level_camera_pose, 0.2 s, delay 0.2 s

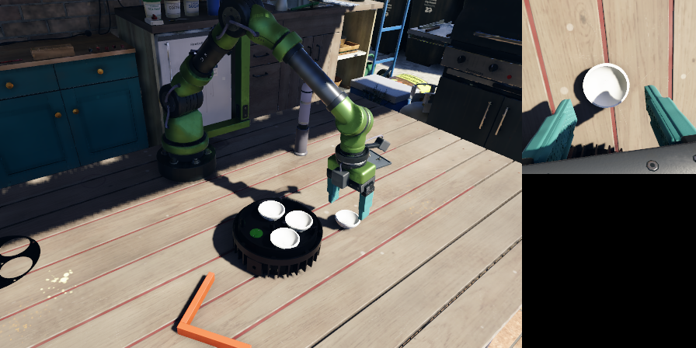R 223 522 675, 12 99 4, 65 -5 -76, 76. Camera 590, 2 55 83, 100 -4 0
R556630419512599504565495424076

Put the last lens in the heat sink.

R556631419517598512559500419076
